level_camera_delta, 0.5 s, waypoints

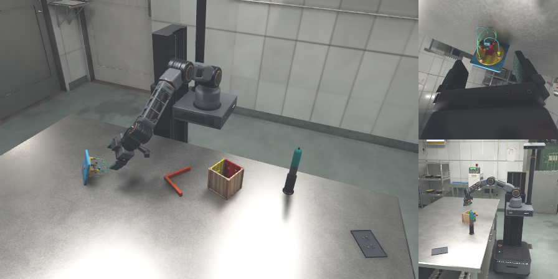R -359 761 1019, -68 73 13, 28 41 -87, 90. Base. Camera 872, 3 54 84, 100 -5 0

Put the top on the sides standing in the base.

R443523497499500506500
